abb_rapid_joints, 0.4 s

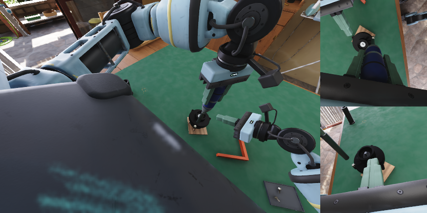R joints 77 29 -66 94 -80 46 -44, 500 39 146, 0 88 -47, 100 -3 -6, 0. L joints 117 31 -77 111 -80 100 -38, 427 94 291, -3 -6 -100, -87 49 -1, 37. Torso joints 429. Head 45 55. Camera 153 51 567, 41 41 -82, 71 -71 0
T_ROB_R: MoveAbsJ [77.4,28.5,-66.2,93.8,-80.3,46.4,-44.5], vmax, fine, tool0;
T_ROB_R: g_MoveTo 0.0;
T_ROB_L: MoveAbsJ [117.2,30.6,-76.6,110.7,-80.2,100.1,-37.7], vmax, fine, tool0;
T_ROB_L: g_MoveTo 36.7;
Set_torso [428.9];
Set_head [44.9,55.0];

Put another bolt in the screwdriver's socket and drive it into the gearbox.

T_ROB_R: MoveAbsJ [82.0,38.6,-71.1,99.9,-85.6,53.9,-21.9], vmax, fine, tool0;
T_ROB_L: MoveAbsJ [117.4,30.5,-76.4,110.4,-79.8,100.4,-37.8], vmax, fine, tool0;
T_ROB_L: g_MoveTo 26.7;
